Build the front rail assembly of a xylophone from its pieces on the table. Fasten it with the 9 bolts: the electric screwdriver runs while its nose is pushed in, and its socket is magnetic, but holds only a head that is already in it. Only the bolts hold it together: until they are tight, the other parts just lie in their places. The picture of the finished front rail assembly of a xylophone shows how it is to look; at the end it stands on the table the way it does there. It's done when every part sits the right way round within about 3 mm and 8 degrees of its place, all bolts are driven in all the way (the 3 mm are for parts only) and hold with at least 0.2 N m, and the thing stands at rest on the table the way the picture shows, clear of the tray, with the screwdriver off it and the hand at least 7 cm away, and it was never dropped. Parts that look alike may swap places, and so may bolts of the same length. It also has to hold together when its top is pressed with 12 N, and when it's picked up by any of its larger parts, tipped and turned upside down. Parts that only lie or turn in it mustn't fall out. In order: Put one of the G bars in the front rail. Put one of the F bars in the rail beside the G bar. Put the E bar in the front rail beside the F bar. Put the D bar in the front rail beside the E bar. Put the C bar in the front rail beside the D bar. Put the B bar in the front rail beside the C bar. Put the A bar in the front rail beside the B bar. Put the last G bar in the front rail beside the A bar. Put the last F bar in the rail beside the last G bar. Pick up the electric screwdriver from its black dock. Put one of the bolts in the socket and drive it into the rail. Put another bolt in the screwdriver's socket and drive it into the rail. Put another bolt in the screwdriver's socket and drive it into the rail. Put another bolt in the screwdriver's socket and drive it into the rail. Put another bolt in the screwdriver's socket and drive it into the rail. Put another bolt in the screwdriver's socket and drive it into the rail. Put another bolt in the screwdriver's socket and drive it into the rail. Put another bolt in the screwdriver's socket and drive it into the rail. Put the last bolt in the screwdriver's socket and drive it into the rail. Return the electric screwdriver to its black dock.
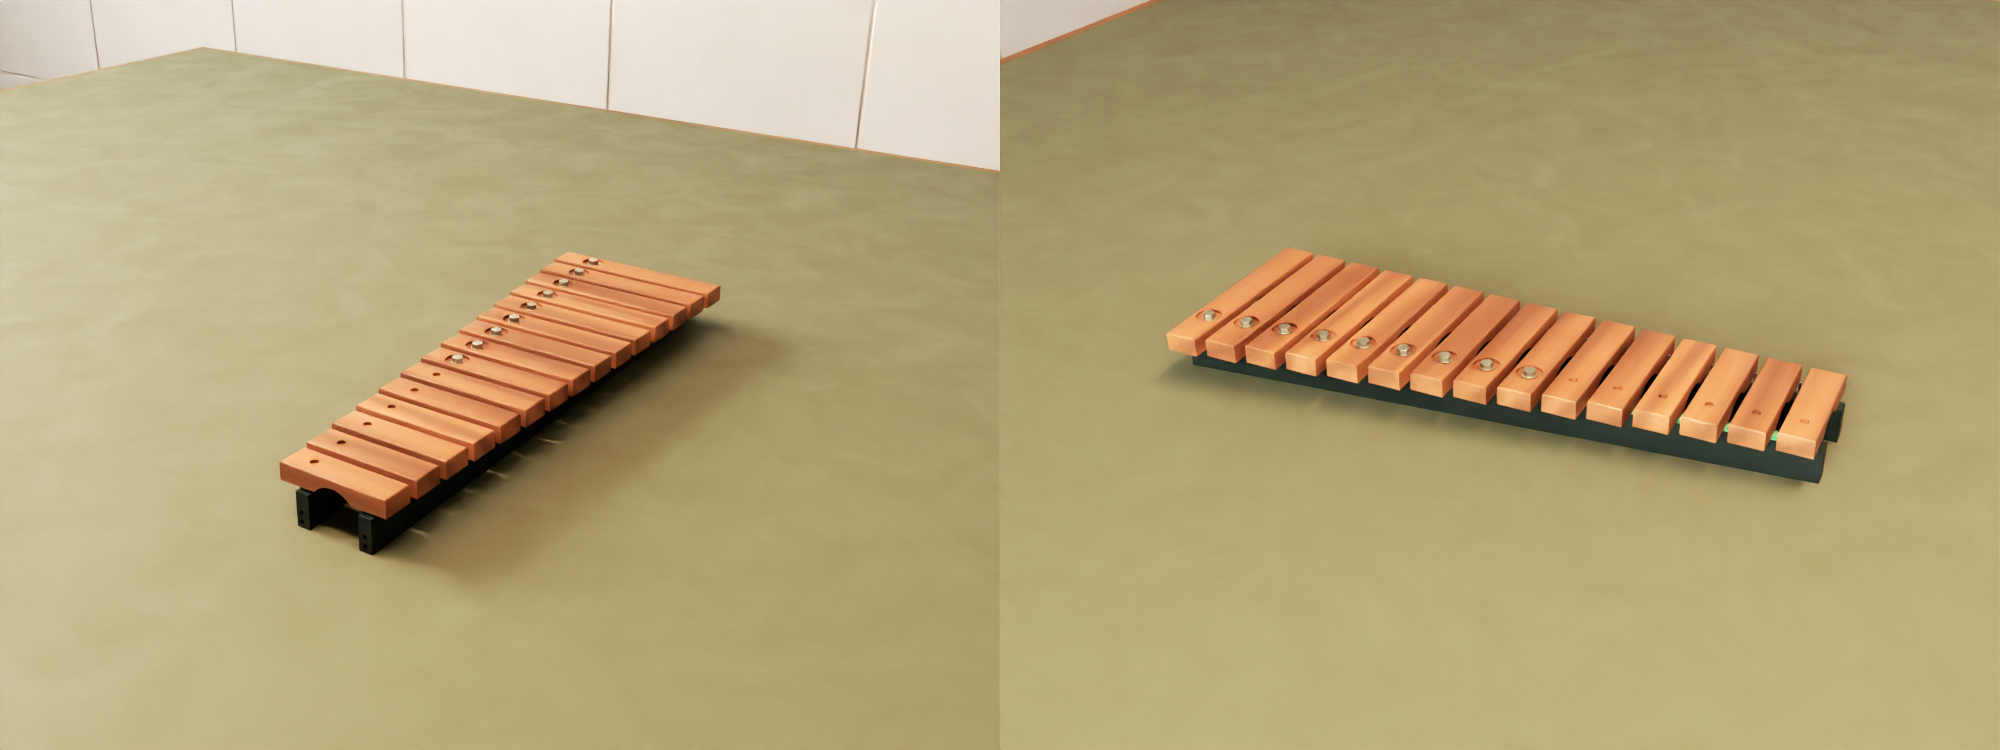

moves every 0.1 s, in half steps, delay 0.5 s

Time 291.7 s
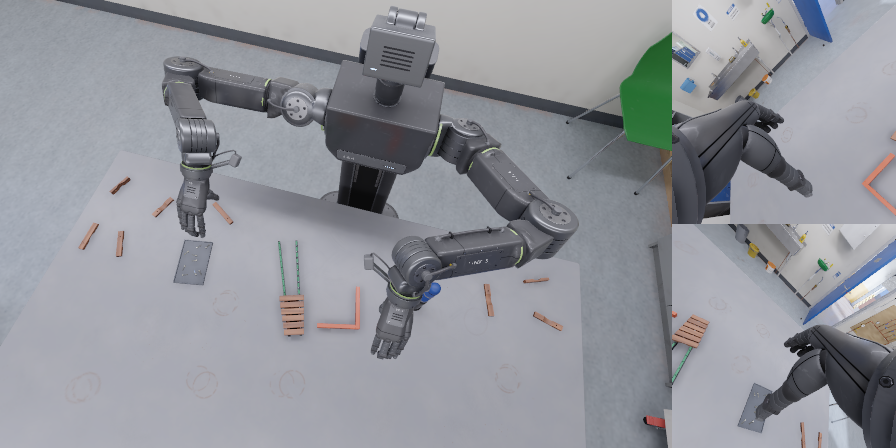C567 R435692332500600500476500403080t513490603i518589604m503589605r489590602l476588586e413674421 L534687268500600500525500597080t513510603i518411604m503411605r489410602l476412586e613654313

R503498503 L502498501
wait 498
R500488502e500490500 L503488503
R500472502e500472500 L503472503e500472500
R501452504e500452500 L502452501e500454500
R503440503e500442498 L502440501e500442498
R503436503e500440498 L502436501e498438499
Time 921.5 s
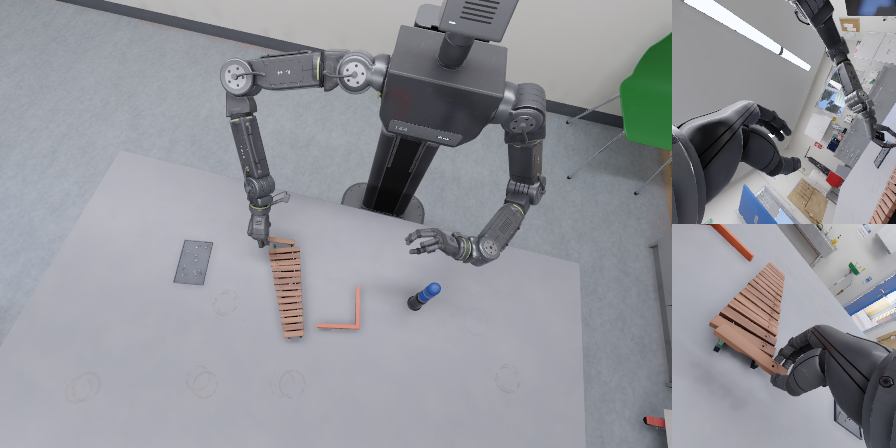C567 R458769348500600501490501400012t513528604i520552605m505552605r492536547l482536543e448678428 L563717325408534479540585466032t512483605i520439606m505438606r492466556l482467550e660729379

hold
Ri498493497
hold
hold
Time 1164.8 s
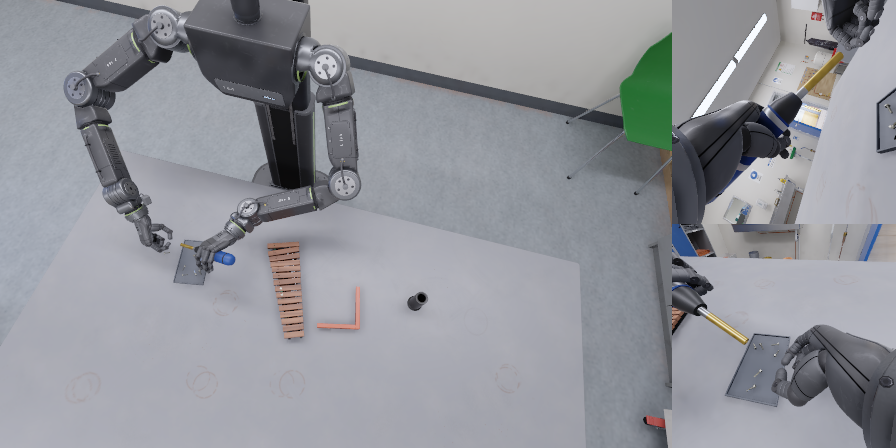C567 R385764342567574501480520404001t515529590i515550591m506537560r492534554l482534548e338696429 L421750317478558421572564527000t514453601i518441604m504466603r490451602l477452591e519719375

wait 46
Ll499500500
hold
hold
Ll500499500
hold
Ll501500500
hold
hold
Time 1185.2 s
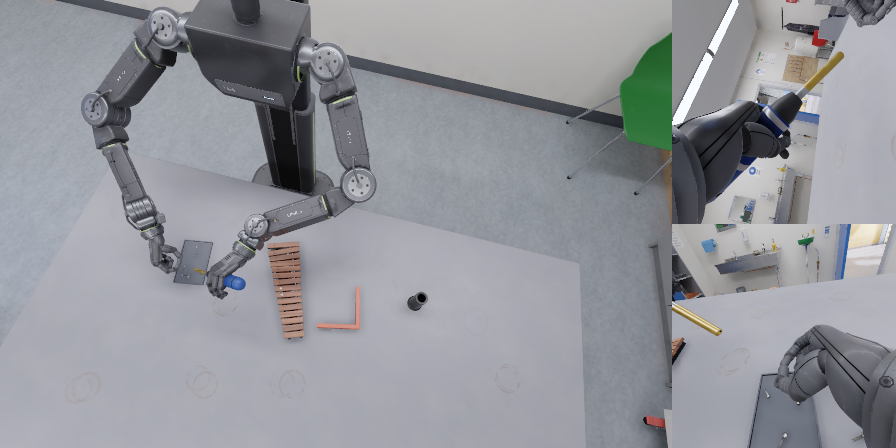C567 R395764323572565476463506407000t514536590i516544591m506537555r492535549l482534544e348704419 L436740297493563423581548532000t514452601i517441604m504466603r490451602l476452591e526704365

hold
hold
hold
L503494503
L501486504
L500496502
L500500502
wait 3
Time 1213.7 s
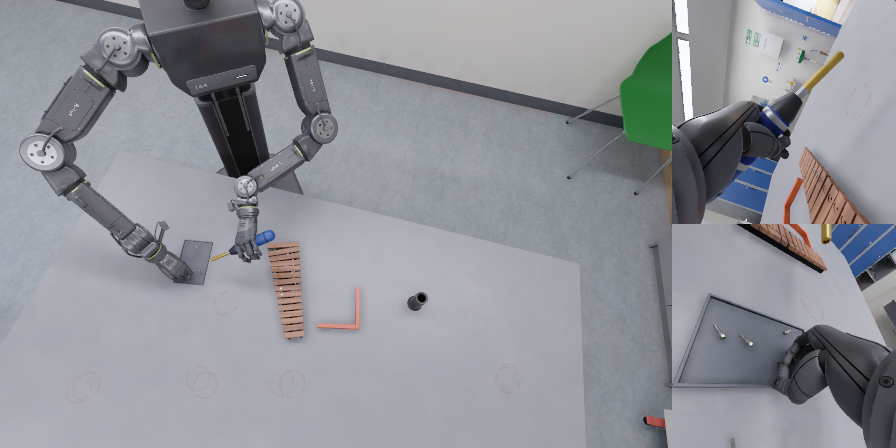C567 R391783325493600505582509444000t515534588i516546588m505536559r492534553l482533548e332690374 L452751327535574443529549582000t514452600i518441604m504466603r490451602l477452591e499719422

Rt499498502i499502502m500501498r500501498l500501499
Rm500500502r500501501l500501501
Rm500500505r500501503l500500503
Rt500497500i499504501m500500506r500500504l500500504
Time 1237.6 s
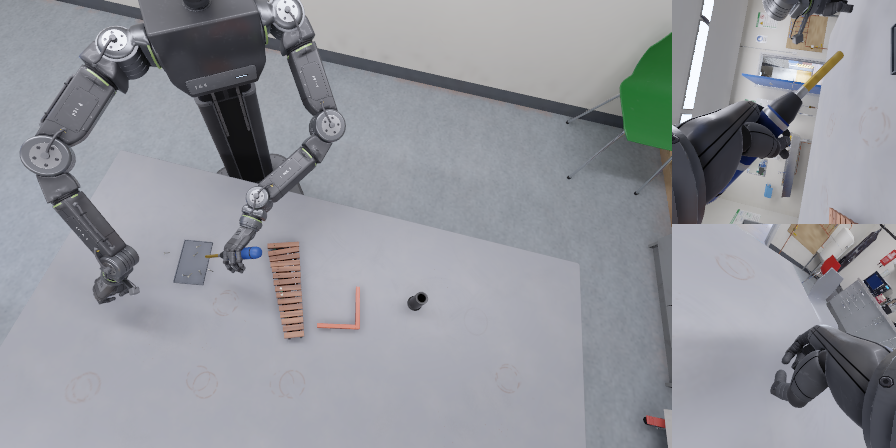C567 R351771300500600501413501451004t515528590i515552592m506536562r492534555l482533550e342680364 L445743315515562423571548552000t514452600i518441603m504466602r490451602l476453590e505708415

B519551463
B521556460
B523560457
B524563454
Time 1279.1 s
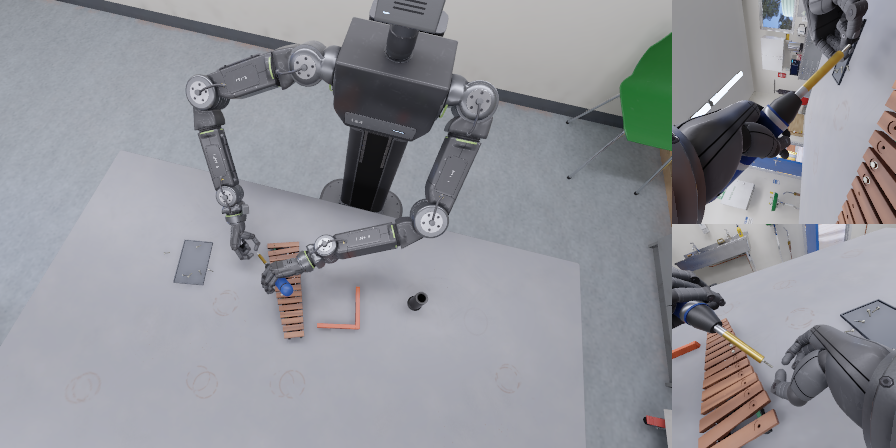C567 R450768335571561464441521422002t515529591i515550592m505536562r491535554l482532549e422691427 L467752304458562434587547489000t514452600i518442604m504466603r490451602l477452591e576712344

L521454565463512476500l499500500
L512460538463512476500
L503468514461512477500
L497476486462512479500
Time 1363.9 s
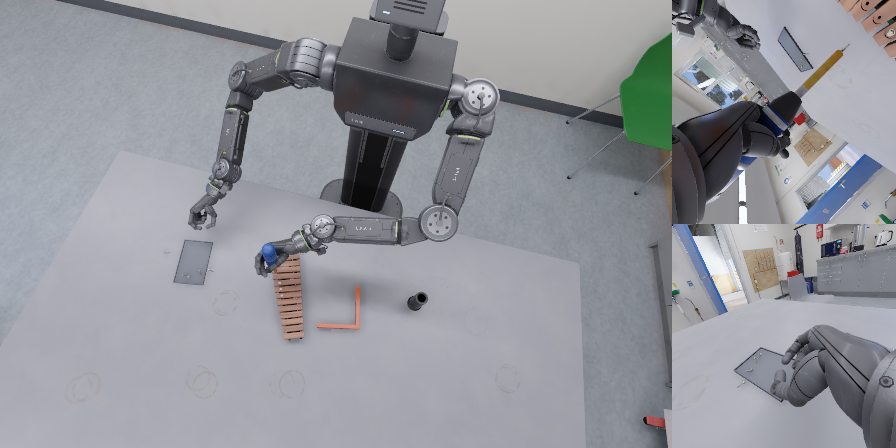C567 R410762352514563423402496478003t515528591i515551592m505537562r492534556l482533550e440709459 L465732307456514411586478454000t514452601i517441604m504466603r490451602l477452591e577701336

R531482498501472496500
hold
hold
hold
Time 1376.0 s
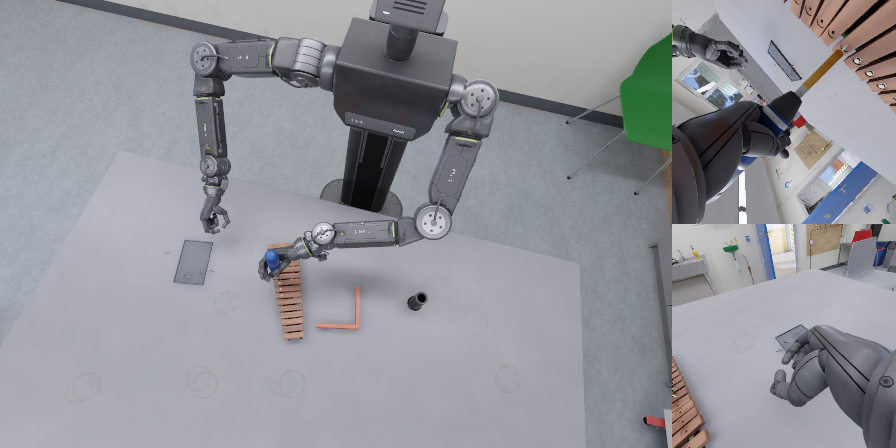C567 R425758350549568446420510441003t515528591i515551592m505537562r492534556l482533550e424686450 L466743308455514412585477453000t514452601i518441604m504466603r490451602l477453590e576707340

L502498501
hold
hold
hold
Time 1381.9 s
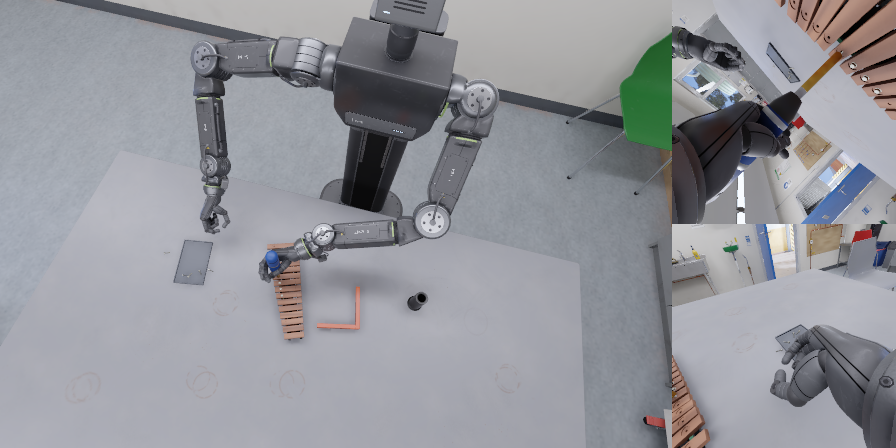C567 R425758350549568446420510441003t515528591i515551592m505537562r492534556l482533550e424686450 L466745307455514412585477453000t514452601i518441604m504467602r490451602l477453590e576708341

hold
hold
L502502501
hold
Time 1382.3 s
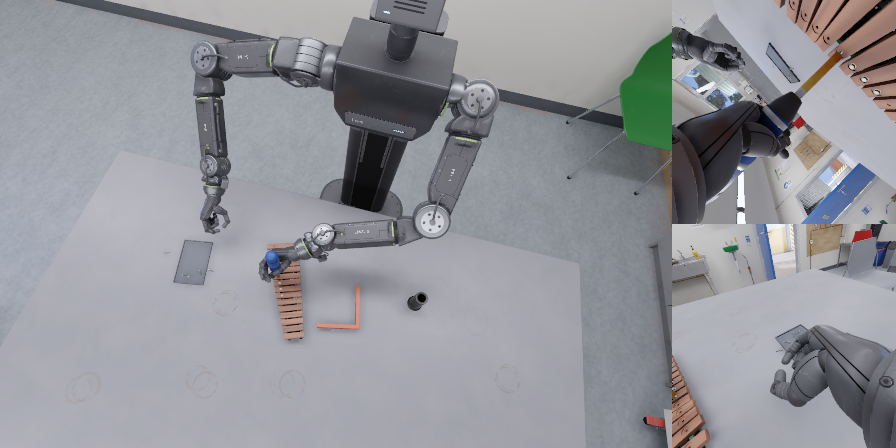C567 R425758350549568446420510441003t515528591i515551592m505537562r492534556l482533550e424686450 L466745308455514412585477453000t514452601i518441604m504467603r490451602l477453590e575708341

L500502502
hold
hold
L503504503
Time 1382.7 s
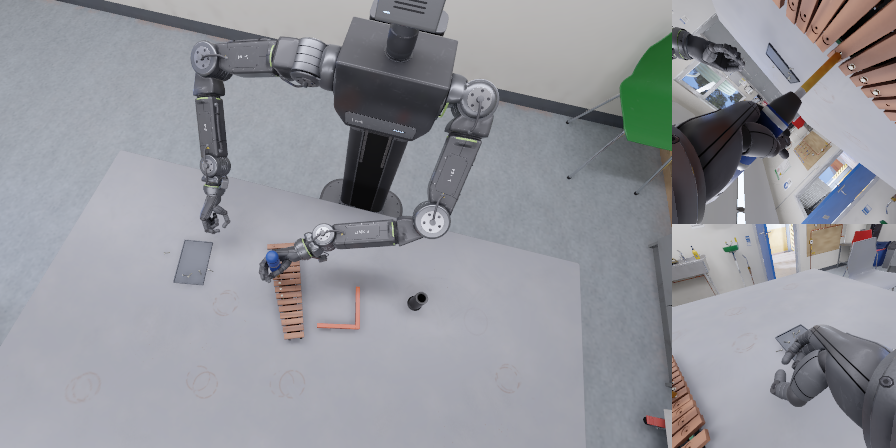C567 R425758350549568446420510441003t515528591i515551592m505537562r492534556l482533550e424686450 L466745308455514412585477453000t514452601i518441604m504467603r490451602l477453590e576708341

hold
hold
L502504501
hold
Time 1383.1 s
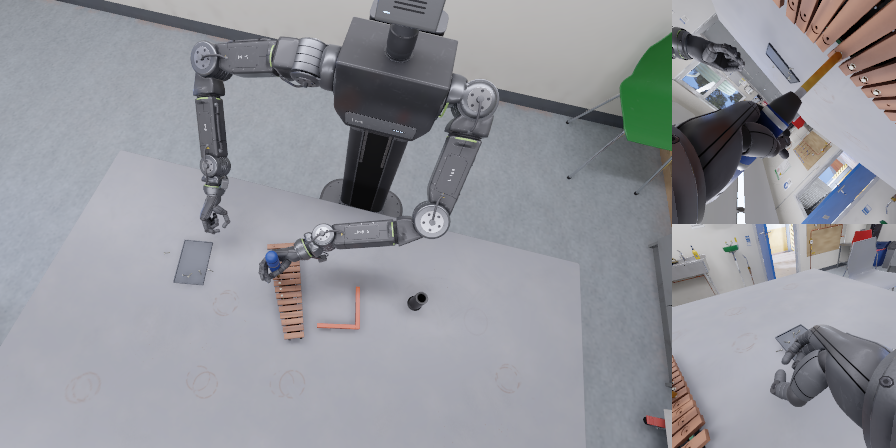C567 R425758350549568446420510441003t515528591i515551592m505537562r492534556l482533550e424686450 L466745308455514412585477453000t514452601i518441604m504467602r490451602l477453590e575708341

hold
hold
hold
hold
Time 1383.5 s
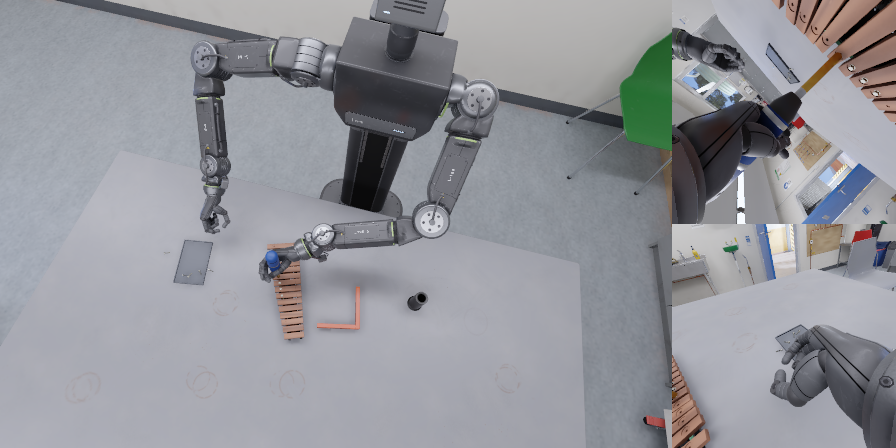C567 R425758350549568446420510441003t515528591i515551592m505537562r492534556l482533550e424686450 L466746308455514412585477453000t514452601i518441604m504467603r490451602l477453590e575709341

hold
L502502501
hold
hold
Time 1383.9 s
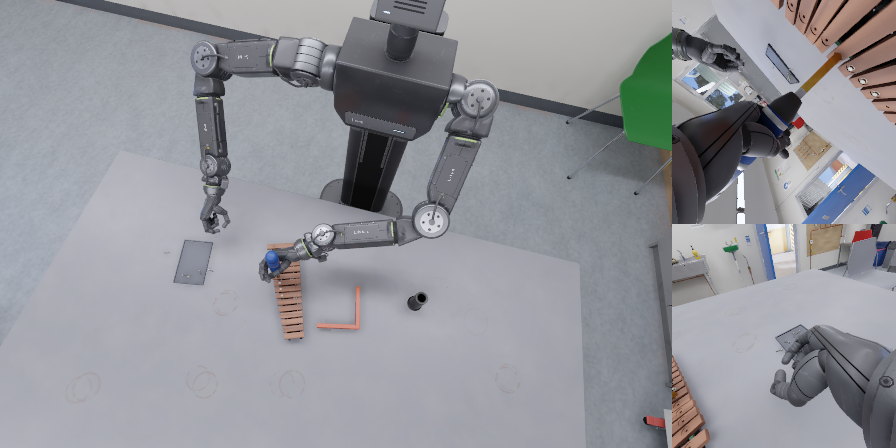C567 R425758350549568446420510441003t515528591i515551592m505537562r492534556l482533550e424686450 L466746308455514412585477453000t514452601i518441604m504467603r490451602l477453590e575709341

hold
L502502501
L504504501
hold
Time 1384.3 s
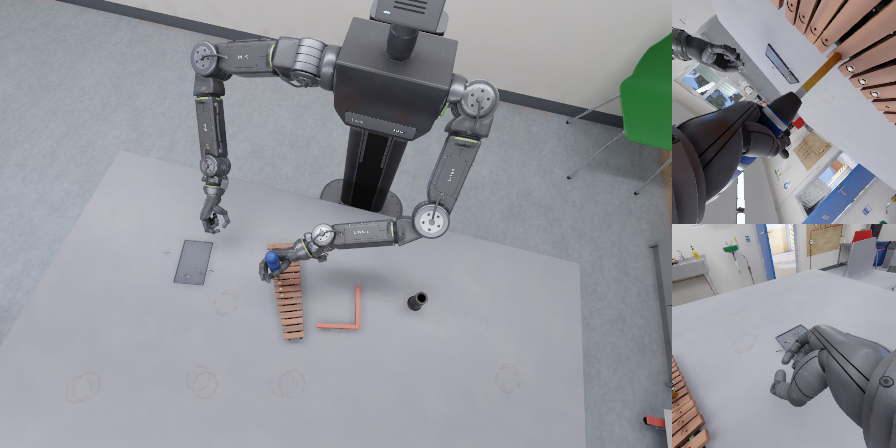C567 R425758350549568446420510441003t515528591i515551592m505537562r492534556l482533550e424686450 L466746308455514412585477453000t514452601i518441604m504467603r490451602l477453590e575709341

L504504501
L502504501
L502504501
hold
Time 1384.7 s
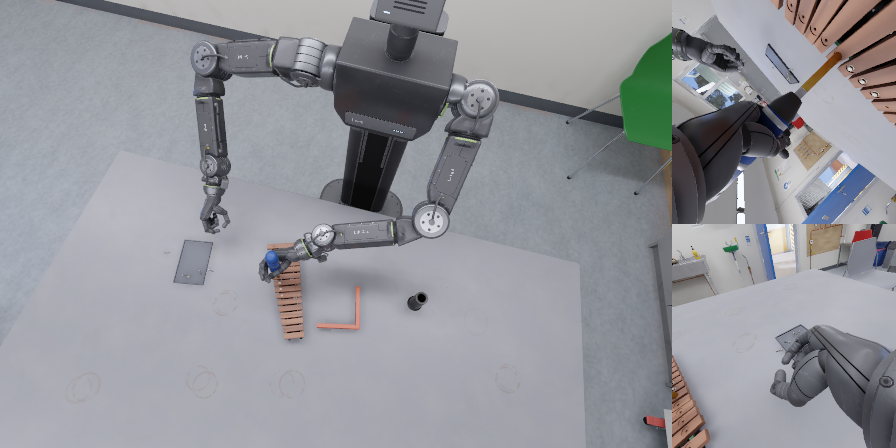C567 R425758350549568446420510441003t515528591i515551592m505537562r492534556l482533550e424686450 L466746308455514412585477453000t514452601i518441604m504467603r490451602l477453590e575709342

Lt501488494
Ll499500500
hold
hold
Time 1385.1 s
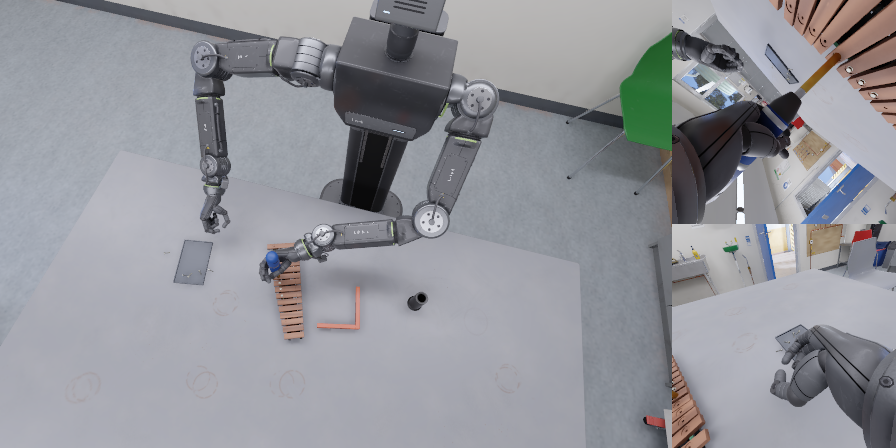C567 R425758350549568446420510441003t515528591i515551592m505537562r492534556l482533550e424686450 L466746308455514412585477453000t514452601i518441604m504466603r490451602l477453590e575709342

Ll501500500
L502498501
L502494501
L502492501
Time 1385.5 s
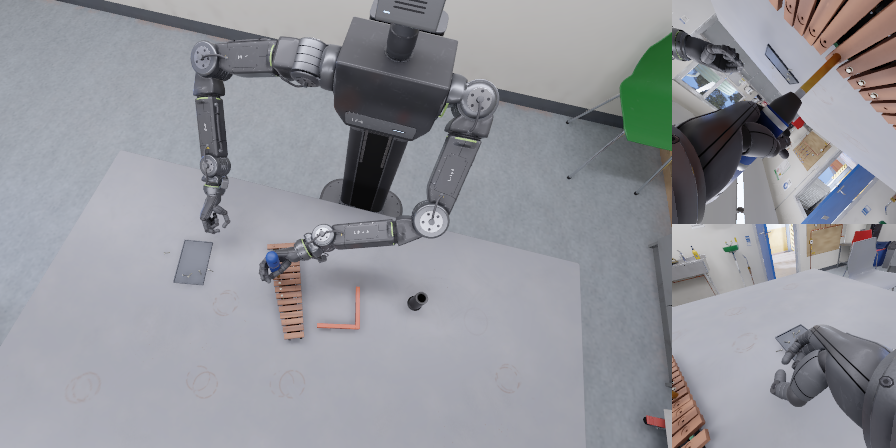C567 R425758350549568446420510441003t515528591i515551592m505537562r492534556l482533550e424686450 L466746308455515412585477453000t514452601i518441604m504466603r490451602l477453590e575709342

hold
L505498503t500488494i499504500
hold
hold
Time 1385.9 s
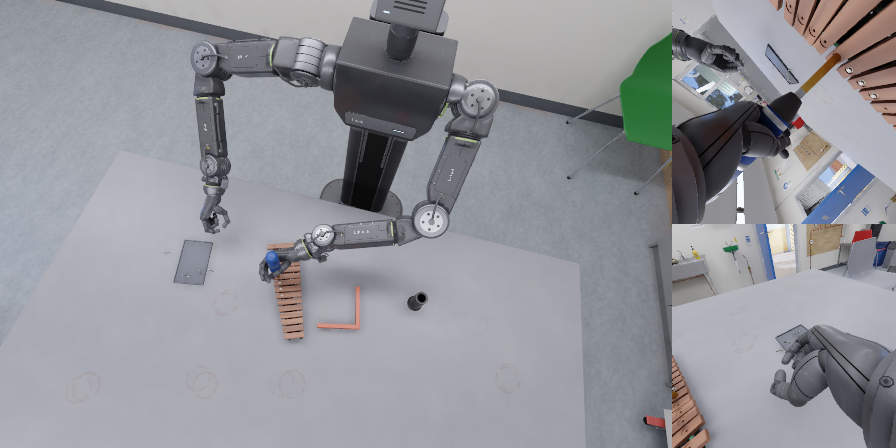C567 R425758350549568446420510441003t515528591i515551592m505537562r492534556l482533550e424686450 L466746308455515412585477453000t514452601i518441604m504466603r490451602l476452591e575709342

Li500504499m501504498
hold
hold
hold
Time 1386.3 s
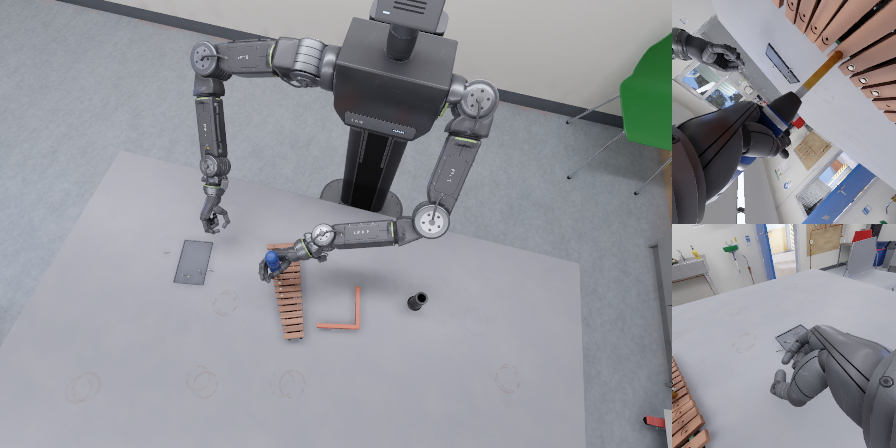C567 R425758350549568446420510441003t515528591i515551592m505537562r492534556l482533550e424686450 L466746308455514412585477453000t514452601i518441604m504466603r490451602l476452591e575709341

hold
hold
Ll501501500
hold
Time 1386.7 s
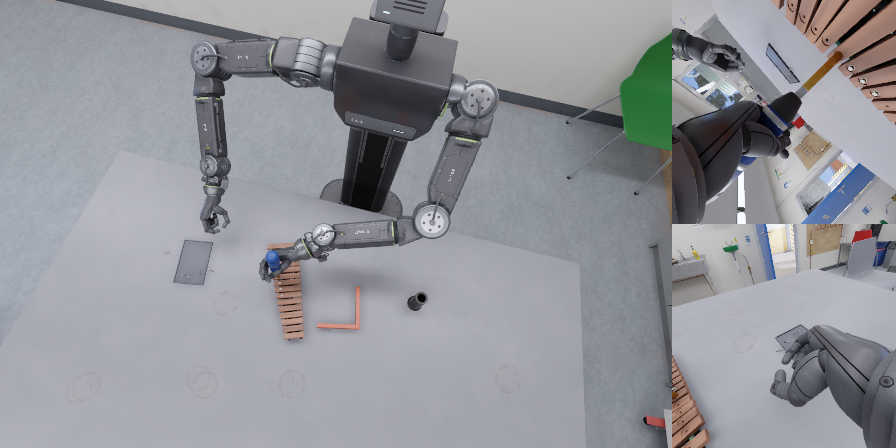C567 R425758350549568446420510441003t515528591i515551592m505537562r492534556l482533550e424686450 L466746308455514412585477453000t514452601i517442603m504466603r490451602l476452591e576709341

hold
Ll501500500
hold
hold
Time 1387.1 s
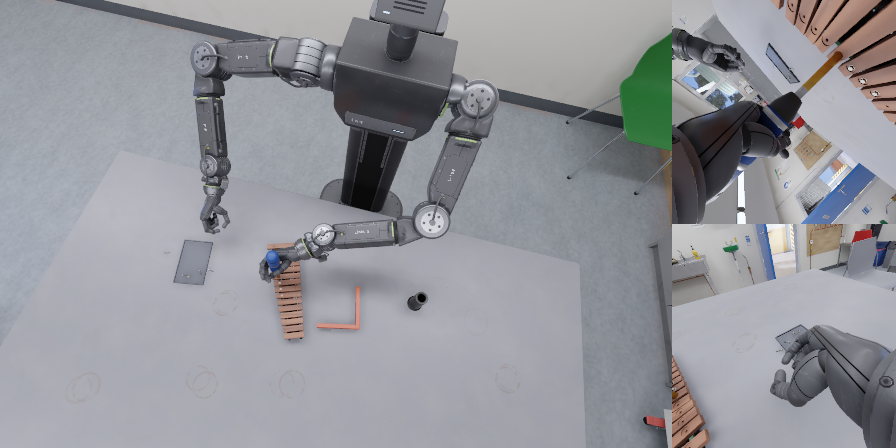C567 R425758350549568446420510441003t515528591i515551592m505537562r492534556l482533550e424686450 L466746308455514412585477453000t514452601i517442603m504466603r490451602l476452591e576709341

hold
Ll500501500
hold
hold
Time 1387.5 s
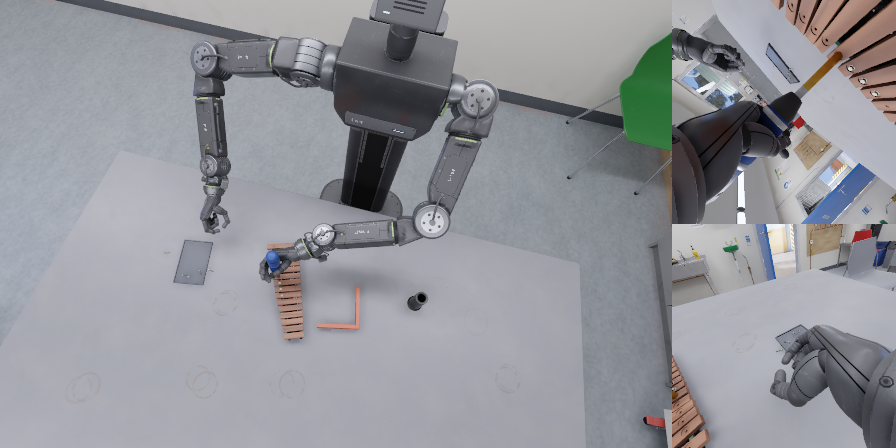C567 R425758350549568446420510441003t515528591i515551592m505537562r492534556l482533550e424686450 L466746308455514412585477453000t514452601i517442603m504466603r490451602l477452591e576709341

Ll500499500
hold
Li501503500
Ll500501500
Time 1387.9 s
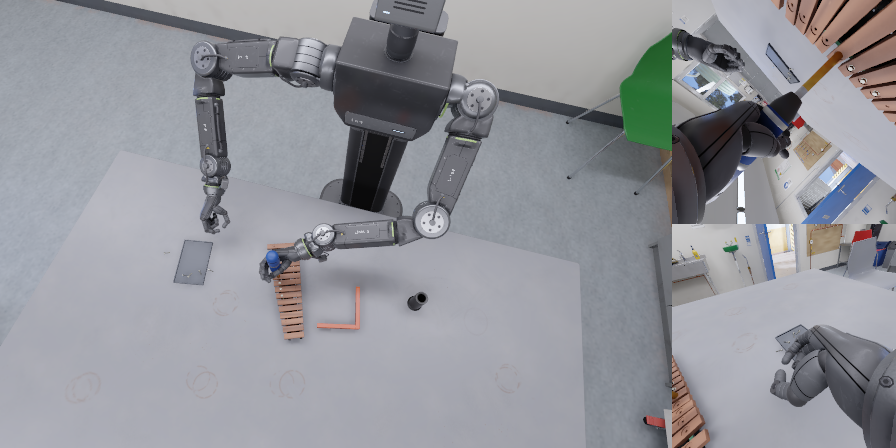C567 R425758350549568446420510441003t515528591i515551592m505537562r492534556l482533550e424686450 L466746308455514412585477453000t514452601i517442603m504466603r490451602l477452591e576709341

hold
L505500495505500503500i500503500
L509500485514500507500
L512504474525500510500l501500500
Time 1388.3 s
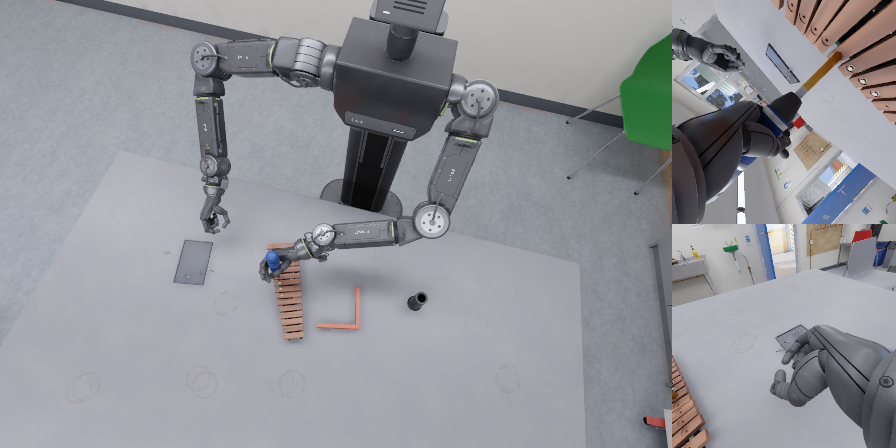C567 R425758350549568446420510441003t515528591i515551592m505537562r492534556l482533550e424686450 L466746308455514412585477453000t514452601i517442603m504466603r490451602l477452591e576709341

L516508467532500512500
L517510463537500515500
L519514462539500515500
L519516462539500515500
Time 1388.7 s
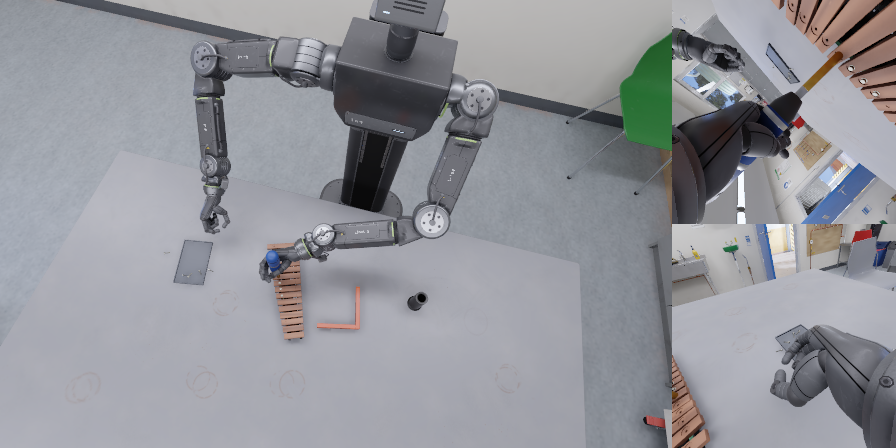C567 R425758350549568446420510441003t515528591i515551592m505537562r492534556l482533550e424686450 L466746308455514412585478453000t514452601i518441604m504466603r490451602l476452591e576709341

L518518464539500515500
L515516469535500514500
L512510474528500511500
L510498481518500508500t499488494
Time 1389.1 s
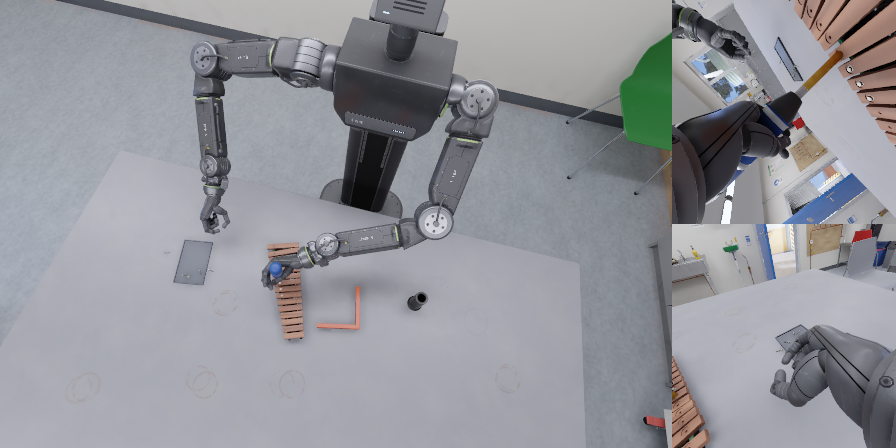C567 R425758350549568446420510441003t515528591i515551592m505537562r492534556l482533550e424686450 L468747302454526415586492450000t514452601i518441604m504466603r490451602l477452591e578710341

L509488487
L507486494
hold
hold
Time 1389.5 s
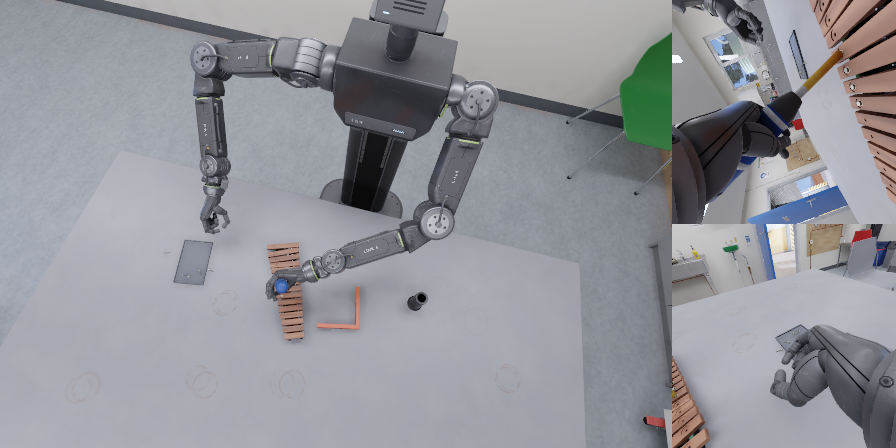C567 R425758350549568446420510441003t515528591i515551592m505537562r492534556l482533550e424686450 L470751297451539422586509451000t514452601i518441604m504466603r490451602l477452591e578711343

hold
hold
hold
hold
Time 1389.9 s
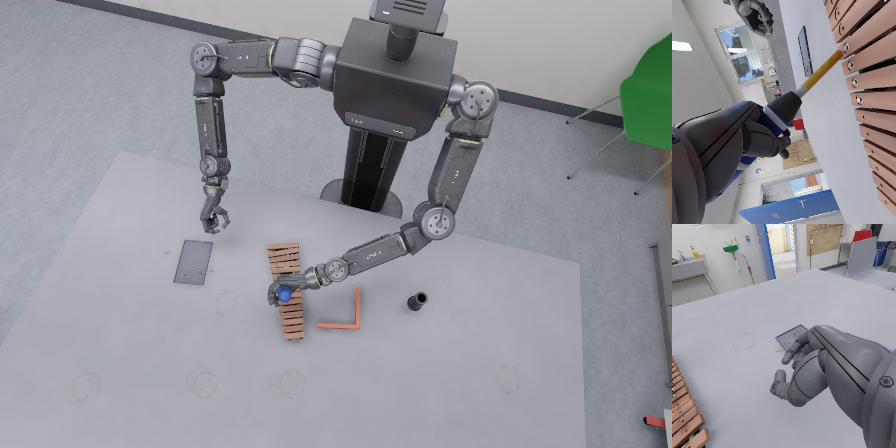C567 R425758350549568446420510441003t515528591i515551592m505537562r492534556l482533550e424686450 L471751293449545426586518452000t514452601i518441604m504466603r490451602l477452591e578710342

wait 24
Ll500501500
hold
hold
hold
hold
hold
hold
hold
hold
Lm501503498
hold
hold
hold
Lm501503499
hold
hold
Lm501504498
hold
hold
hold
hold
hold
hold
Ll501500500
hold
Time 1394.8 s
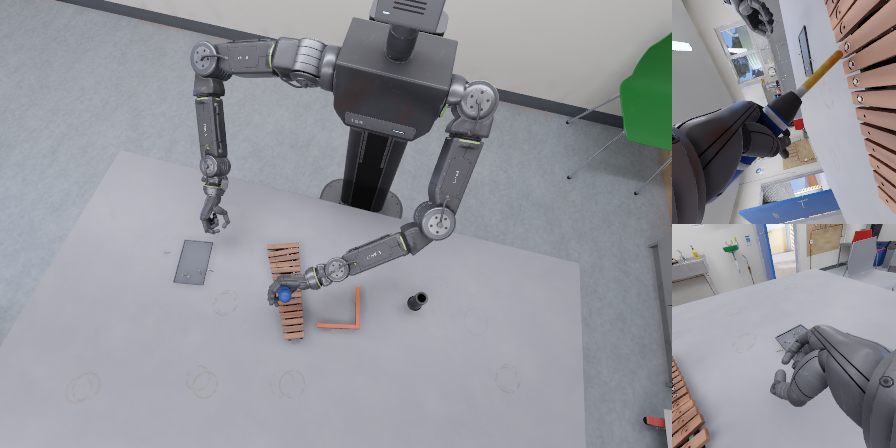C567 R425758350549568446420510441003t515528591i515551592m505537562r492534556l482533550e424686451 L472751293449544426586518452000t514452601i518441604m504466603r490451602l477452591e578710342

hold
hold
hold
Ll500501499
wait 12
Lt500488494
hold
hold
hold
hold
Ll499501500
hold
hold
Ll500499500
Lt499488494
Ll501499500
Ll501501500
hold
hold
hold
hold
hold
hold
Lm501505497
hold
hold
Lm501504498
hold
hold
hold
hold
hold
hold
hold
Lm501505497
hold
hold
Lm501504498
hold
hold
hold
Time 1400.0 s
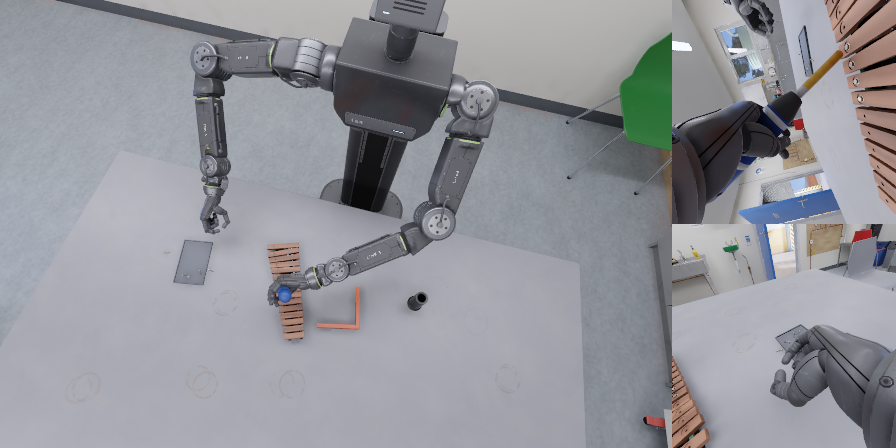C567 R425758350549568446420510441003t515528591i515551592m505537562r492534556l482533550e424686451 L472751293449544426586518452000t514452601i518441604m504466603r490451602l477453590e578710342

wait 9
R502500500500498502500 L502492500
R499506488505490511500 L505478497
R492512475511480520500 L506462492
R485516465516474529500 L508454492
R480516464517472533500 L505456495
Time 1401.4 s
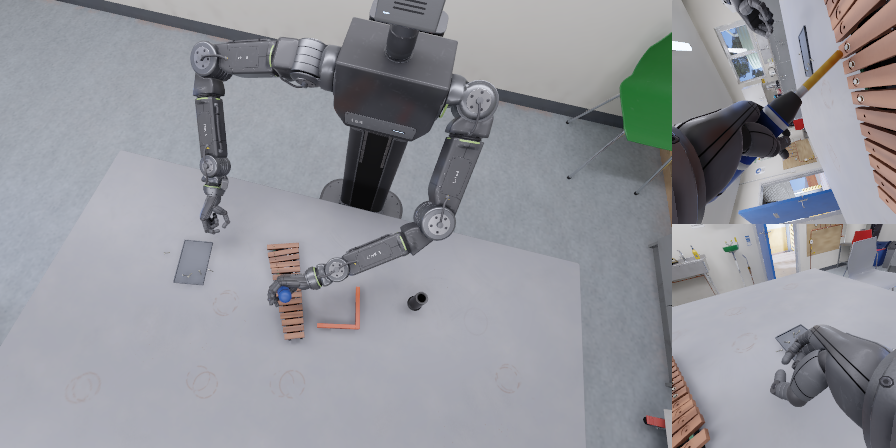C567 R425758350549568446420510441003t515528591i515551592m505537562r492534556l482533550e424686451 L472751293449544426586518452000t514452601i518441604m504466603r490451602l477453590e578710342

R480516464517470533500 L505470497
R483516465517470533500
R484516463517470533500
R488518462517470533500
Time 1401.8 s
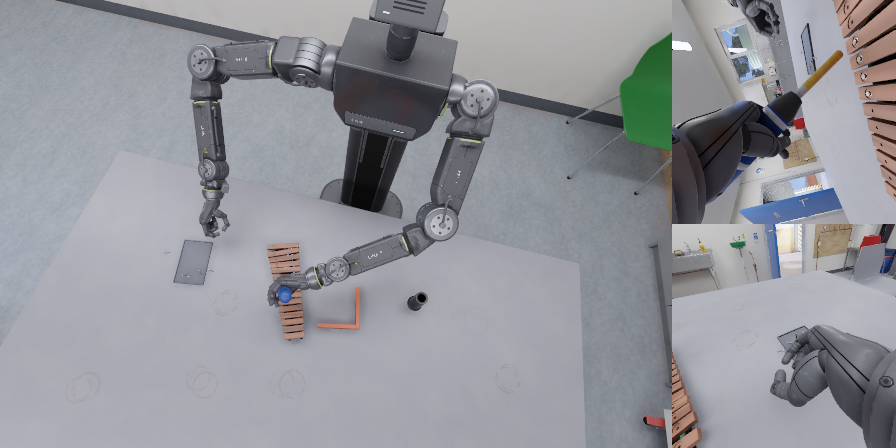C567 R424760347548573452424507436003t515528591i515551592m505537562r492534556l482533550e423685447 L472747292449544426586518452000t514452601i518441604m504466603r490451602l477453590e579708340

R488518460517470533500
R488520460517470533500
R486518462517470535500
R486518462517470535500e507494424
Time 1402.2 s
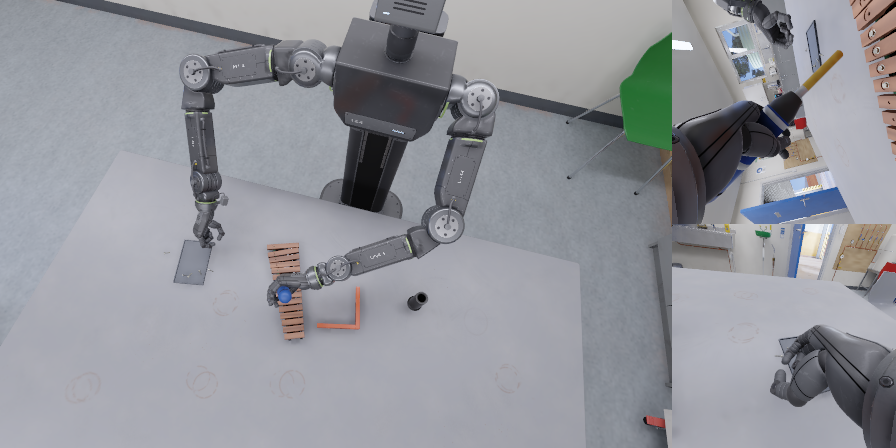C567 R420764341540586467436501424003t515528591i515551592m505537562r492534556l482533550e420683435 L472743291449545426586518452000t514452601i518441604m504466603r490451602l477453590e581704336

R486520462517470533500
R488520460515470533500 L503496503
R488520462515470533500
R492516467513474528500
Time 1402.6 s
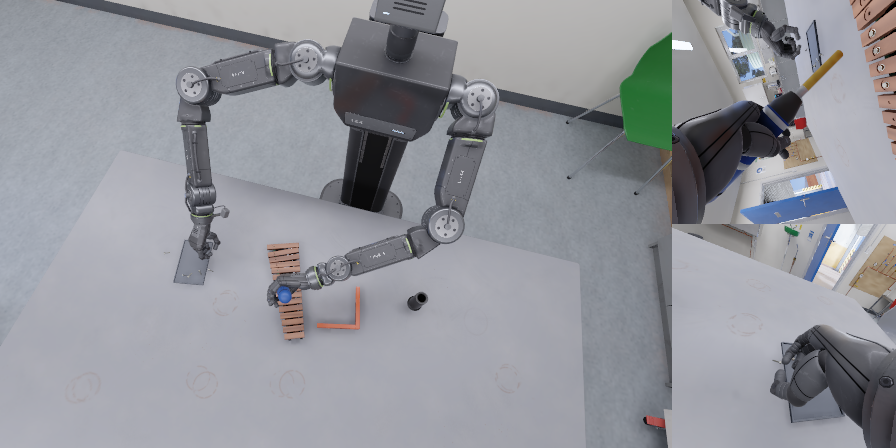C567 R417769334527595482450498413003t515528591i515551592m505537562r492534556l482533550e419682424 L472743291449545426586518452000t514452601i518441604m504466603r490451602l477453590e581704336

R495508479509484518500
hold
hold
hold
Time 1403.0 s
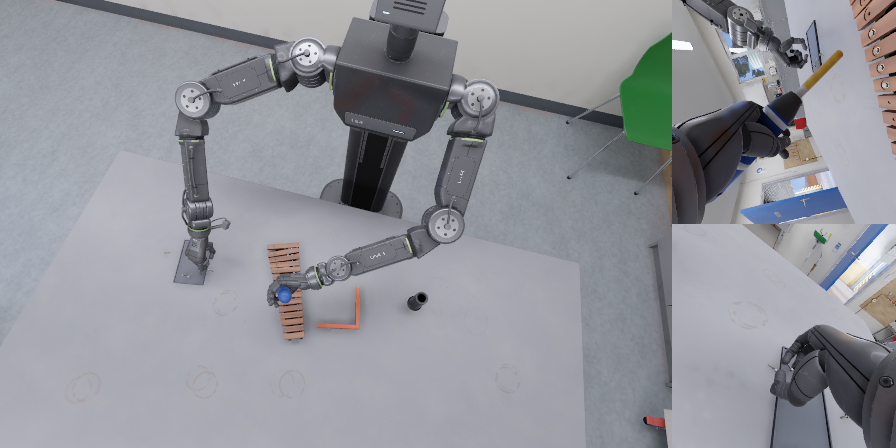C567 R414772329513599494465498406003t515528591i515551592m505537562r492534556l482533550e421682411 L472743291449545426586518452000t514452601i518441604m504466603r490451602l477453590e581704336

hold
hold
hold
hold
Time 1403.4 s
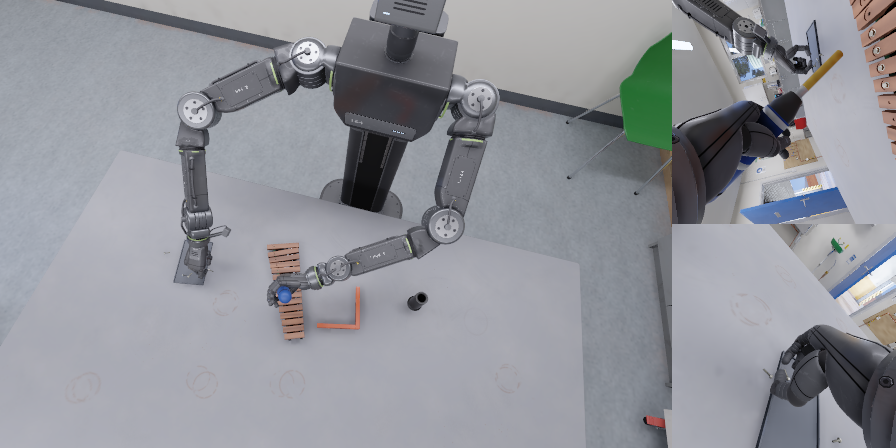C567 R412775324500600501477501403003t515528591i515551592m505537562r492534556l482533550e423682403 L472743291449545426586518452000t514452601i518441604m504466603r490451602l477453590e581704336

hold
hold
Lt500488494
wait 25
R504506501500498500500
R506520500500496500500
R508532500
R509538502500496502500
R507536502
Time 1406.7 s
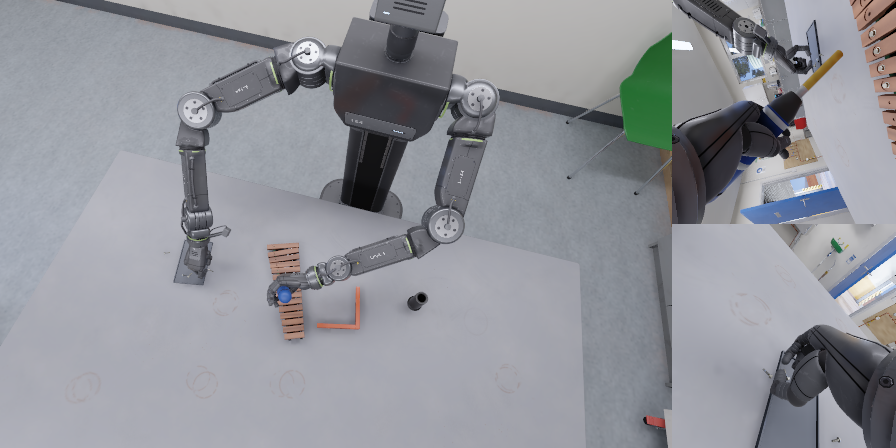C567 R412775324500600500477501403003t515528591i515551592m505537562r492534556l482533550e423682403 L472743291449545426586518452000t514452601i518441604m504466603r490451602l477453590e581704336

R505528503
R503516503
hold
hold
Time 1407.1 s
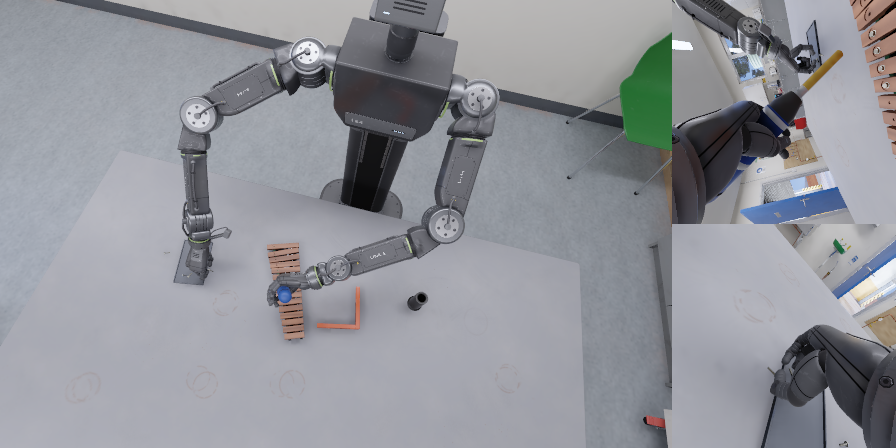C567 R412778324500600501478501402003t515528591i515551592m505537562r492534556l482533550e424683401 L472743291449545426586518452000t514452601i518441604m504466603r490451602l477453590e581704336

Rt499499500
Rt499501500i499499501
Rt500502499i500498499
Rt500505498i500496498m500500498r500500498l501500498
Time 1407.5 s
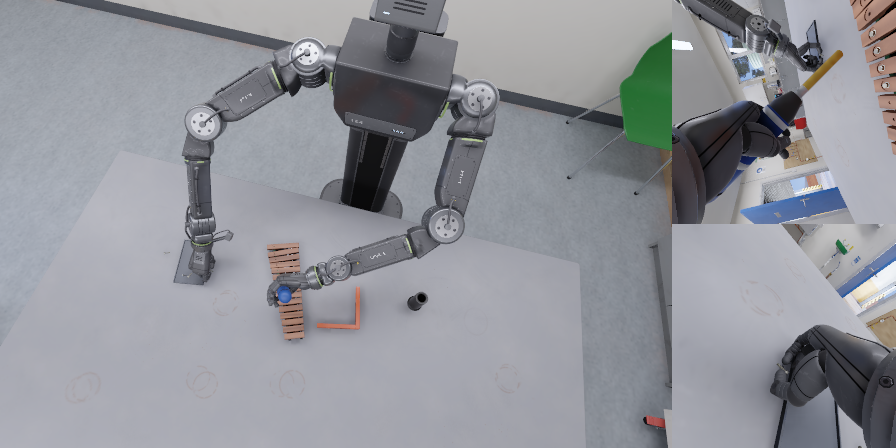C567 R413783324500600501479501402003t515528591i515551591m505537562r492534556l482533550e427686399 L472743291449545426586518452000t514452601i518441604m504466603r490451602l477453590e581704336

Rt501508496i501494497m500500497
Rt501506497r500500497
Rt501505498i501496499m500500497l501500498
Rt500502500m500500497r500500498
Rt500503499i500496499r500500498l500500498
Ri500496499m500500497r500500498l500500498
